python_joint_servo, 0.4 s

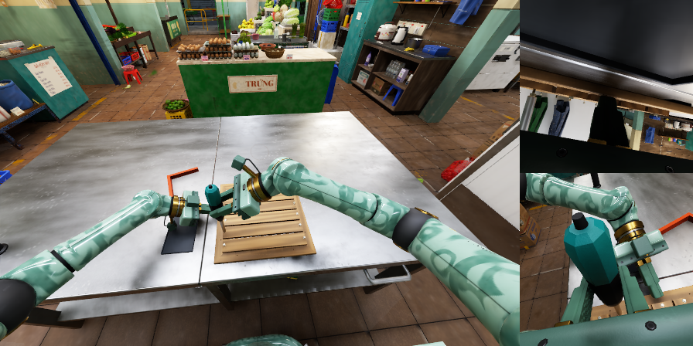R joints 58 25 -63 107 93 -58 -10, 441 82 170, 3 86 -51, 100 -3 0, 32. L joints 47 39 -57 81 127 -55 117, 525 107 30, 15 -86 -50, 99 17 0, 0. Torso joints 284. Base. Head -6 45. Camera 168 -8 561, 70 -7 -71, -10 -100 0
right.servo_j([1.012, 0.435, -1.098, 1.869, 1.626, -1.018, -0.171])
right.gripper.move(0.032)
left.servo_j([0.820, 0.683, -1.002, 1.406, 2.219, -0.956, 2.046])
left.gripper.move(0.000)
torso.move(0.284)
base.move(0.000, 0.000, 0.000)
head.move(-0.099, 0.786)

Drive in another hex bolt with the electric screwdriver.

right.servo_j([1.003, 0.435, -1.098, 1.861, 1.627, -1.014, -0.183])
right.gripper.move(0.022)
left.servo_j([0.822, 0.683, -1.006, 1.403, 2.213, -0.957, 2.048])
